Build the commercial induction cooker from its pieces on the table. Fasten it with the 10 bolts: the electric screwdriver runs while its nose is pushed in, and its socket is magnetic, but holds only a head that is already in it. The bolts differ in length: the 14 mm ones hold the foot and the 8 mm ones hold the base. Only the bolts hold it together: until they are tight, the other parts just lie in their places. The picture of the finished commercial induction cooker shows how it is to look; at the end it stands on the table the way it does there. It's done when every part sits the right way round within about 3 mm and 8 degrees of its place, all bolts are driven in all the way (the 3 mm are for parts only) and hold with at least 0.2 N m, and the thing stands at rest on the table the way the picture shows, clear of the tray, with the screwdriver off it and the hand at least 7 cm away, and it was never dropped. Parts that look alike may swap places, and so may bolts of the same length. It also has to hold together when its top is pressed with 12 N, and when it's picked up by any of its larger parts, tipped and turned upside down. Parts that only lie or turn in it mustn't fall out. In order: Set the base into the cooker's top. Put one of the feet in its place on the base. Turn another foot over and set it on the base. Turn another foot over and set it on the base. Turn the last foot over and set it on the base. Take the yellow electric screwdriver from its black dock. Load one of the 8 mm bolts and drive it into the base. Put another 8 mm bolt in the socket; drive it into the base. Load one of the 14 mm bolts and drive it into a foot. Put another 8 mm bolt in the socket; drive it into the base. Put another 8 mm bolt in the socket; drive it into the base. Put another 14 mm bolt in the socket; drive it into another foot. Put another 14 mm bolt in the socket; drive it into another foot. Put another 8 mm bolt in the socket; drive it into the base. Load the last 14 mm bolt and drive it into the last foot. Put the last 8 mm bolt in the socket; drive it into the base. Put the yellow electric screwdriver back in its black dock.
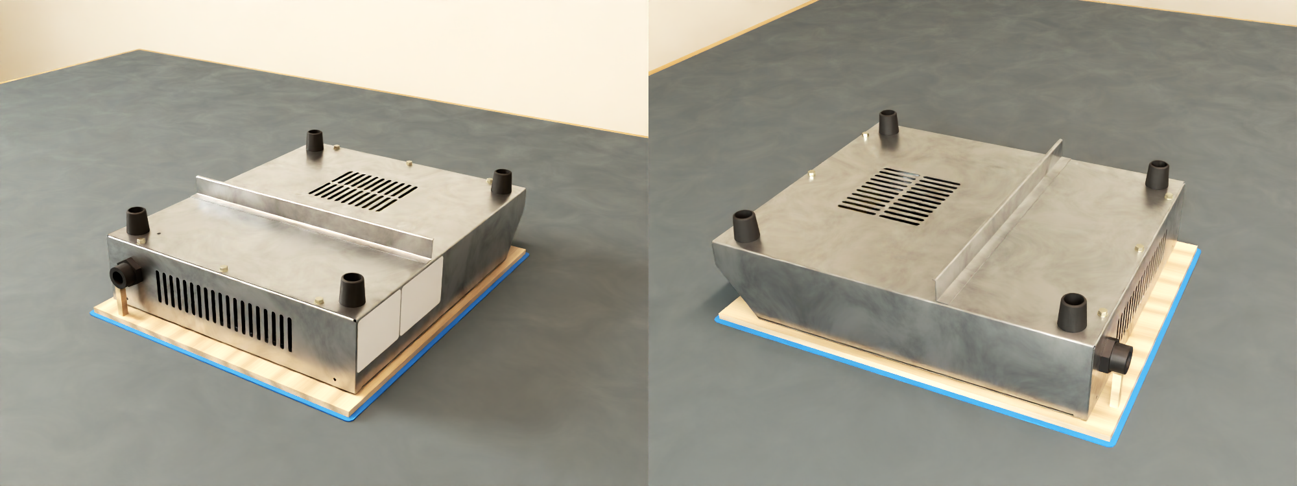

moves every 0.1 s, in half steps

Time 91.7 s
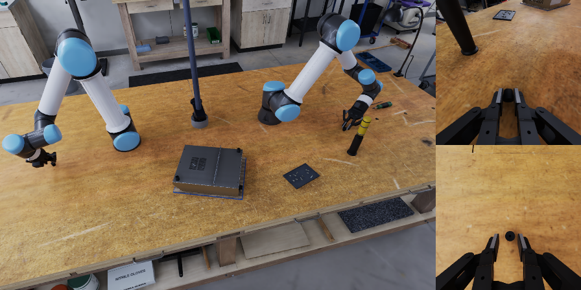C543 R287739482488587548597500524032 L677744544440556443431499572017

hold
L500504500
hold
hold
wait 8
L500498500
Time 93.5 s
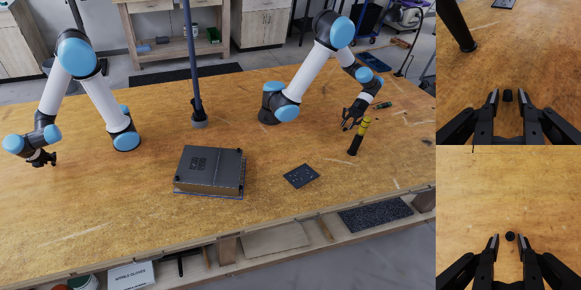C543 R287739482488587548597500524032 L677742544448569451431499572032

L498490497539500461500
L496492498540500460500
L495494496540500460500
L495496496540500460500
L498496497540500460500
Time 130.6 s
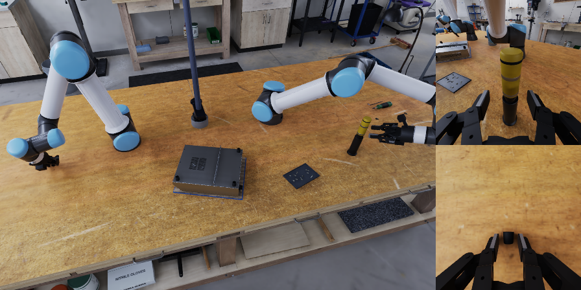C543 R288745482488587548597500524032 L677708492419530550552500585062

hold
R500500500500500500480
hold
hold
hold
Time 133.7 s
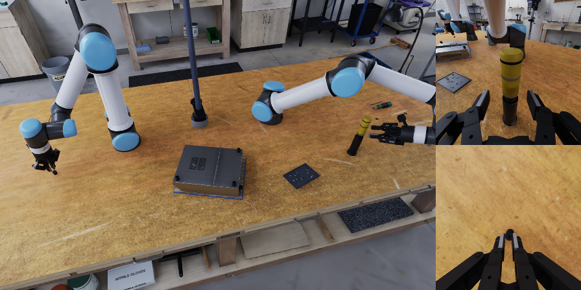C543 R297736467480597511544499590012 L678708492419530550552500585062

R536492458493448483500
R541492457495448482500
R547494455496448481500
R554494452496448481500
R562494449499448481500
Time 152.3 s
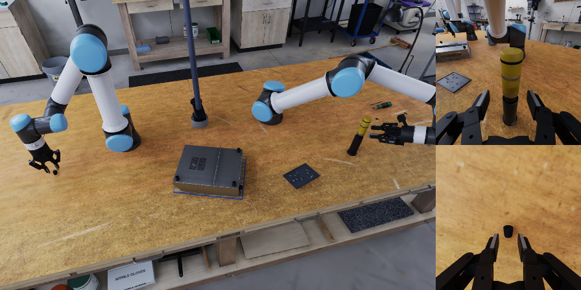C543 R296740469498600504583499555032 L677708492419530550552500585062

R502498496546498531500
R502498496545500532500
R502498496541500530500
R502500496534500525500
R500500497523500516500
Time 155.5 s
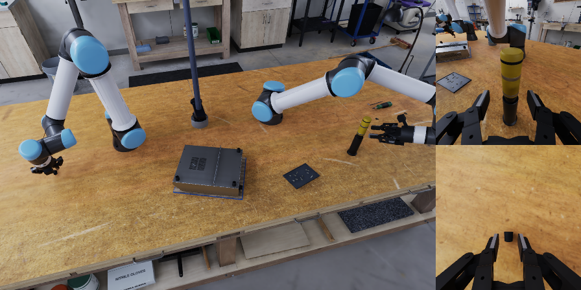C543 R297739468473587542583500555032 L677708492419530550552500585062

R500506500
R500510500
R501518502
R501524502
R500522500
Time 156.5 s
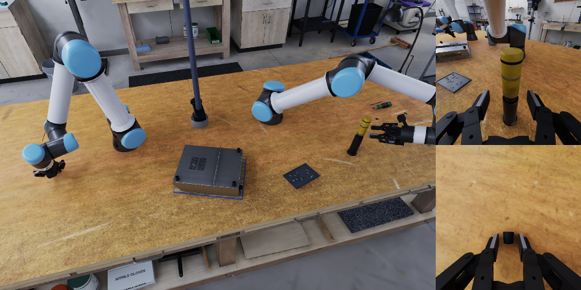C543 R297745468473587542583500555032 L677708492419530550552500585062

hold
hold
hold
hold
R500500500500500500495
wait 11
R500494500500498500500
R500486500
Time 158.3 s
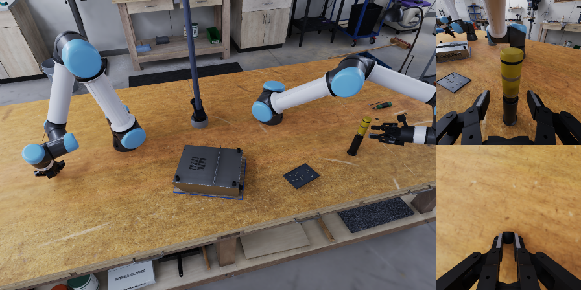C543 R297745468472587541583500556017 L677708492419530550552500585062

R502480496499494498500
R506476491497484495500
R511478485493472493500
R517484479489462491500
R522488472488454486500
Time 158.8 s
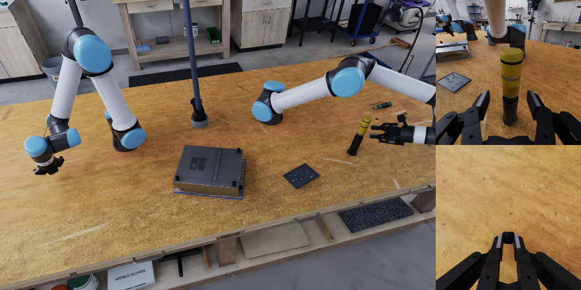C543 R299739465469590531570500571017 L677708492419530550552500585062

R525492470489450484500
R529492468490448482500
R533494467490448482500
R536492465492448481500
R542494466493450480500
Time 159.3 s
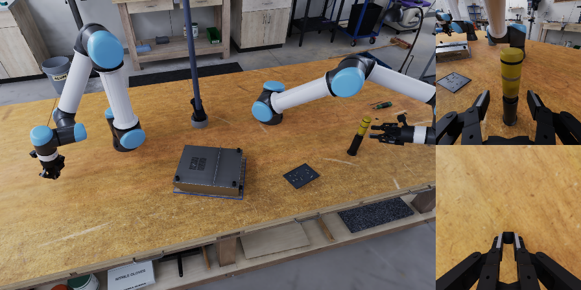C543 R307737456474596509529499596017 L677708492419530550552500585062

R550492463495448479500
R552492463498448480500
R557492463501448480500
R563492461502448479500
R572492460505448479500
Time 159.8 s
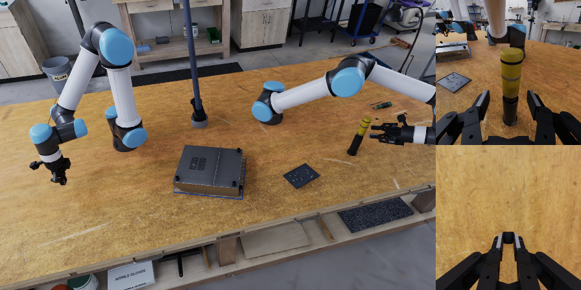C543 R322735446491600499479499598017 L677708492419530550552500585062

R580492461506448481500
R587492464507450483500
R592492468509452481500
R597494471512452482500
R597494478511454485500
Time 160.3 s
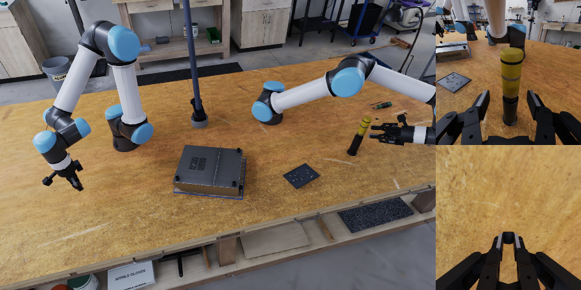C543 R346733436506600506436499577017 L677708492419530550552500585062

R601494483512456486500
R603492487512458486500
R602492492512460489500
R605494500513460491500
R601496508514462492500
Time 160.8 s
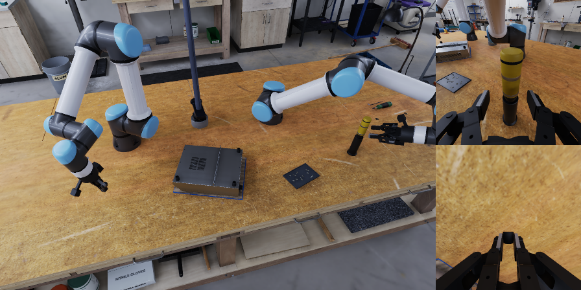C543 R374731433509597521411499545017 L677708492419530550552500585062

R601494512514462492500
R599492519513462494500
R599494526514464495500
R598496532515462497500
R594494534516462499500
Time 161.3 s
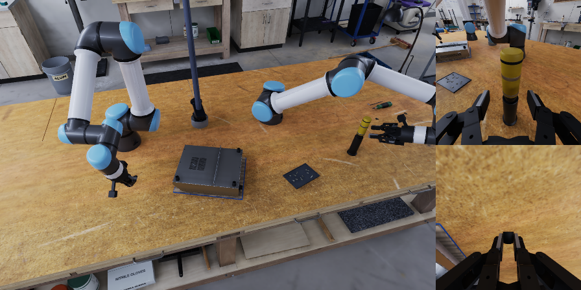C543 R401729438503594535401499510017 L677708492419530550552500585062

R593494542517460500500
R589494547517460500500
R587494554517458500500
R582494558517456503500
R579492564518454505500
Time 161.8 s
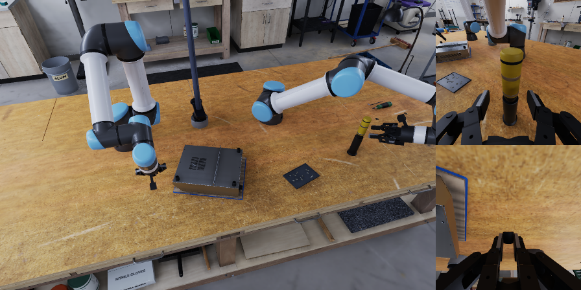C543 R426727451484587547405499470017 L677708492419530550552500585062

R572492564517454507500
R566492566517450510500
R557492565517450510500
R551492562515450511500
R543492558515448514500
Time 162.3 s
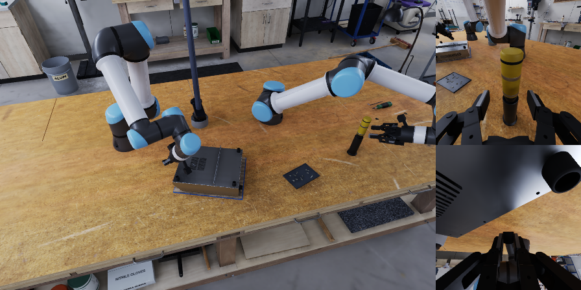C543 R443725469455577545429499430017 L677708492419530550552500585062

R537492557513448515500
R533492555511448516500
R529492548510450518500
R524492544508450519500
R520492542505448518500
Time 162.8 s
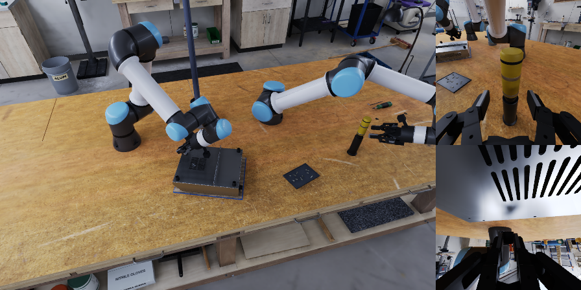C543 R452723483426564522471500404017 L677708492419530550552500585062

R517492539501448519500
R516492537499448520500
R514492534499448520500
R512494531498450518500
R510498525497456517500
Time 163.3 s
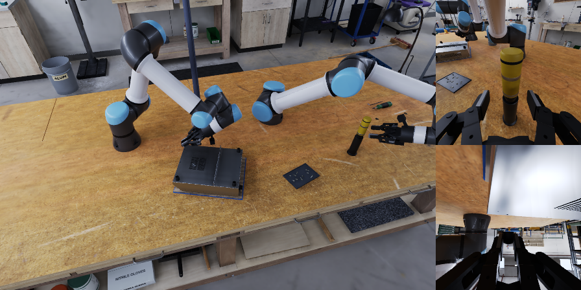C543 R456721493415549482520499402017 L677708492419530550552500585062

R507502517498468511500
R505508514499480508500
R503510508498488504500
R500508503
hold
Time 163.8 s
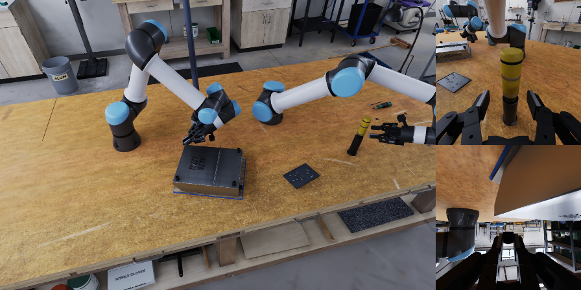C543 R457722496416543466538500407017 L677708492419530550552500585062

hold
hold
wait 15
R502502499
R503502500
R507506503
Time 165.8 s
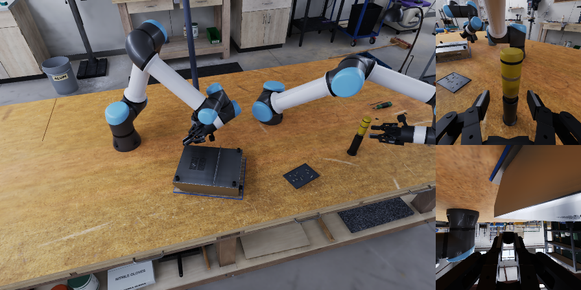C543 R457723496417543466538500407017 L677708492419530550552500585062

R511512505
R512516504
R512518504
R509516503
R506512501
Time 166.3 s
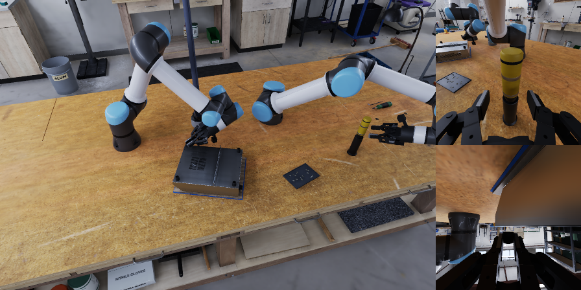C543 R460727497416543466538500407017 L677708492419530550552500585062

R503510500
R500510500
R498508501
R500504500
R500504500
hold
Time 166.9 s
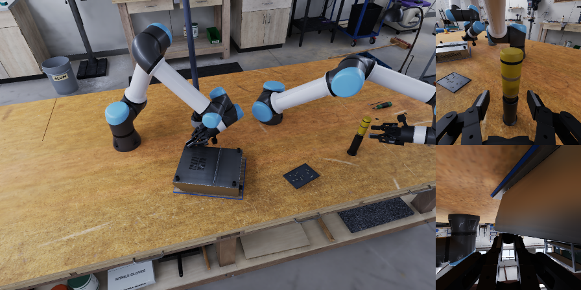C543 R461728497416543466538500407017 L677708492419530550552500585062

R500504500502500499515
hold
hold
hold
R500502500500500500500
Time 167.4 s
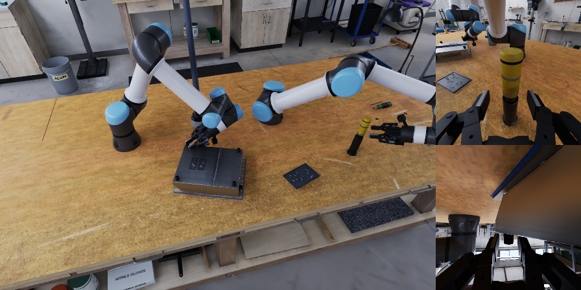C543 R461729497416543466538500407032 L677708492419530550552500585062

hold
hold
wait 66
L500502503
L497504507
L491508511
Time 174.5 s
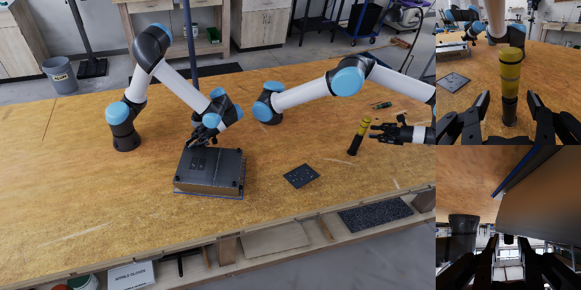C543 R461729497416543466537500407032 L677709493419530550552500585062

L484510516
L481510515
L479508515
L478510513
L478508513
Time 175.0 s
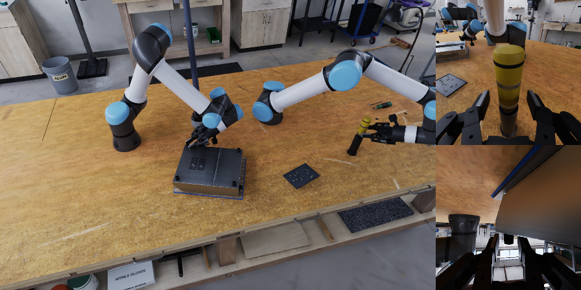C543 R461729497416543466537500407032 L671711497419530550552500585062

L479508512
L481506511
L489504508
L495502503
hold
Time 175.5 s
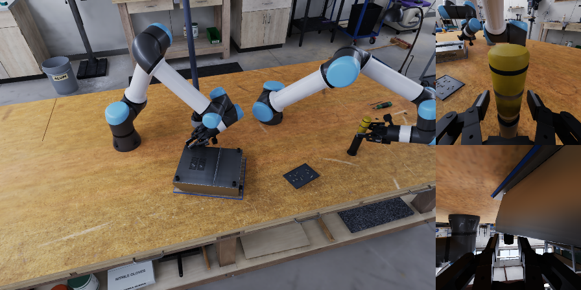C543 R461729497416543466537500407032 L668713499419530550552500585062

hold
L500500500500500500460
L500500500500500500460
L500500500500500500460
L499500498500500500465
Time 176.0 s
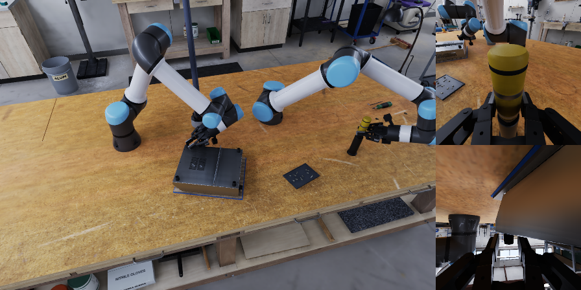C543 R461729497416543466538500407032 L668713499419530550552500585035

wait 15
L498498501
R500498500 L498496501
R503490500 L498488501
R507482503 L497476500
R512470504500500497500 L500464500
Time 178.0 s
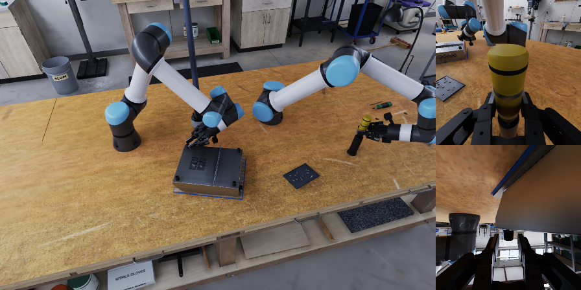C543 R461727497416543466538500407032 L668710499419530550552500585035

R519460503501502494500 L502456499
R533452499505506487500 L502454499
R548446496510510479500 L499450498
R564442490511512470500 L500450500
R572444488512514465500 L500450500
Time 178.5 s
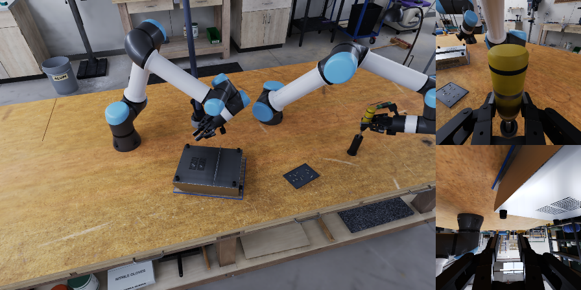C543 R472713496423558474532500405032 L668698499419531550553500585035

R578442487511516460500 L500450500
R583440486512516458530 L498448501
R580440486510516459500 L497452500
R580442486510516459500 L492454499
R583440483509516457500 L475462496
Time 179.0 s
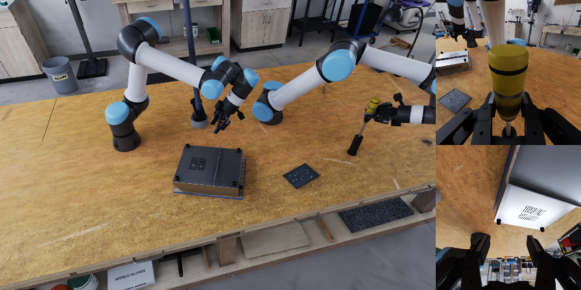C543 R494697492448585490517499402062 L667685499419531550553500585035

R582440484507516458500 L455472492
R585440485506516457500 L433482488
R586440487503516456500 L416490485500498500500
R585440485502518454500 L407496482
R585440485502516454500 L404498477
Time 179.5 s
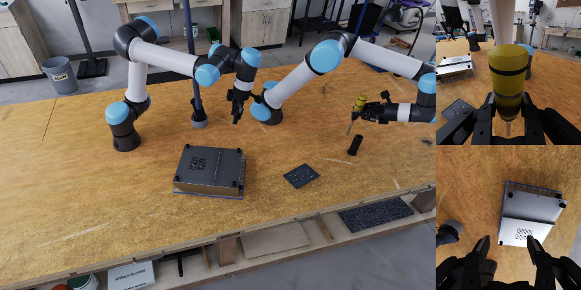C543 R517680488484599499502499400062 L648681496418530550552500585035

R583440486501516456500 L404498477499498498500
R582440484499516457500 L404498477
R582440484498516455500 L405496472
R582440484496516456500 L406498466499498498500
R580442486495516457500 L408498462
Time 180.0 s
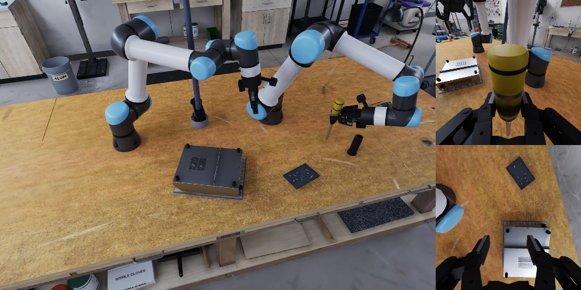C543 R539663484523597496487499401062 L621680489418530549551499586035

R578448487495514457500 L405498459500496500500
R566466490495512465500 L406498460
R554482489496510473500 L404498464
R538500491497506482500 L402498471
R521510495 L402498475499496498500
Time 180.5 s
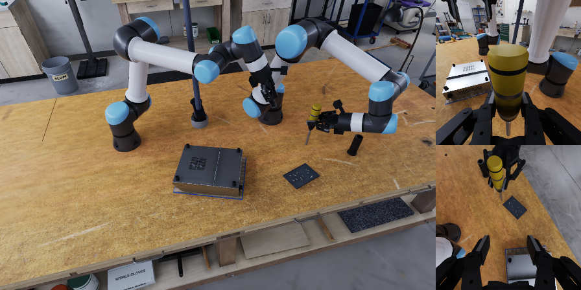C543 R555655481547587489477500403062 L594680480418530549551499586035

R510510498 L403496483
R504506499 L399496492
L403498502
L411498509500496500500
L429498510
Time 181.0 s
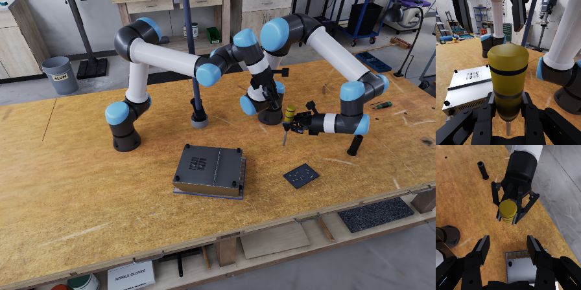C543 R557657481548587489477500403062 L568680479417530547549499587035

L448498509
L470498506
L488500504
hold
hold
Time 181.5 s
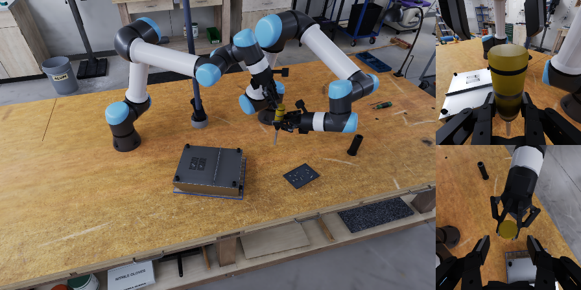C543 R557657481549587489477500403062 L560680481417531546548499588035

hold
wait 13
R502502499
R502506499
R504514499
R510520500
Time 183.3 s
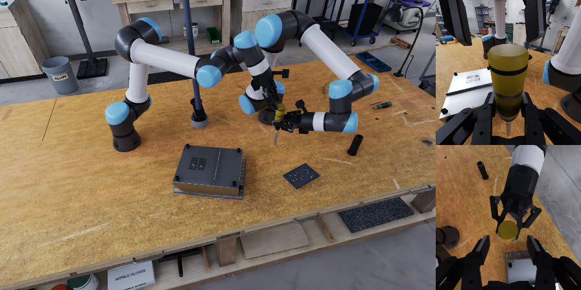C543 R558658481549587489477500403062 L560680481417531546548499588035

R512526499
R513526498
R513524498
R512522496 L500498500
R512520496
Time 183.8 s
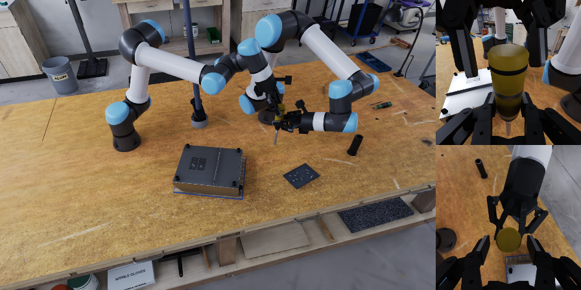C543 R561665480548587489477500403062 L560680481417531546548499588035

R513522498
R512520499
R509516499
R504508499
R502504499
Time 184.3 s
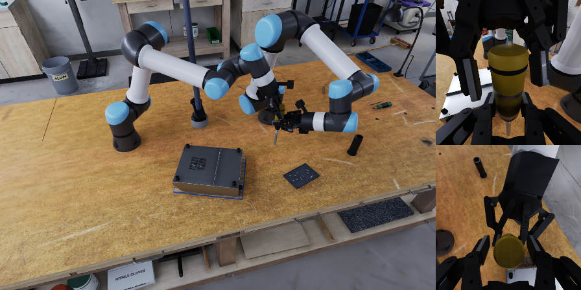C543 R563669479548587489477500403062 L560680481417531546548499588035

hold
R500500500500500500460
R501500502500500500460
R500500500500500500460
R500502500500500500490
R500502500500500500490
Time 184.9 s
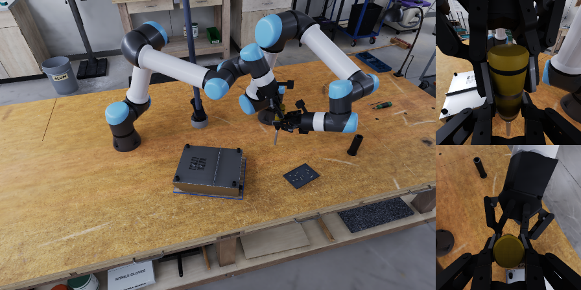C543 R563669479549587489477500403036 L560680481417531546548499588035

R500500500500500500490
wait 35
L500500500500500500527
hold
hold
hold
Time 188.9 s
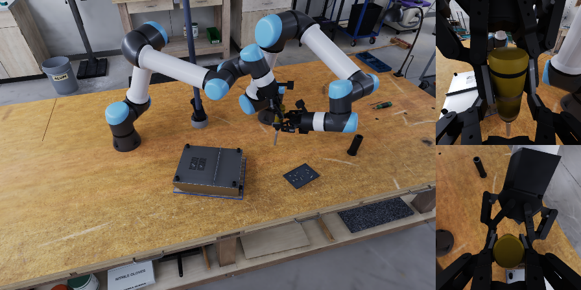C543 R563669479548587489477500403036 L560680481417531546548499588062

hold
R500498500
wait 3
L507498495
L516494491
L529490485
